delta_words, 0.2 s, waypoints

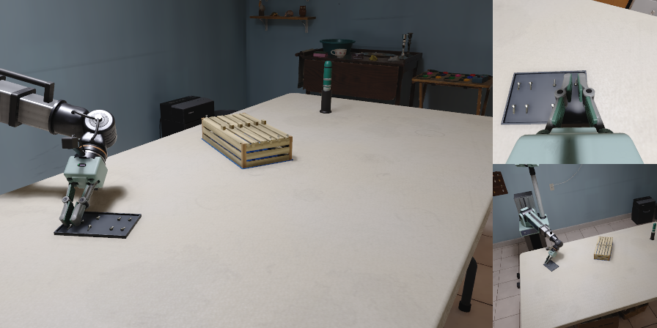R -359 424 843, -9 57 -82, -99 0 11, 10. Base. Camera 449, 0 35 94, 100 1 0

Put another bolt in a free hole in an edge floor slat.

R left 1 down 1 near 1 cw 4 open 1 B500500500
